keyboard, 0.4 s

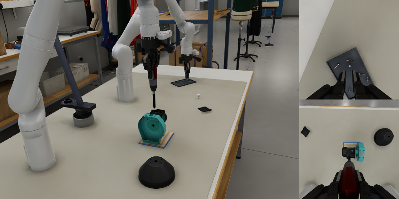R -7 309 1000, 0 100 0, -40 0 -91, 30. L 221 549 1677, 0 100 0, 5 0 -100, 14. Camera 605, -2 39 92, 100 6 0

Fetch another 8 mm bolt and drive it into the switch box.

R> f7 w1 x30
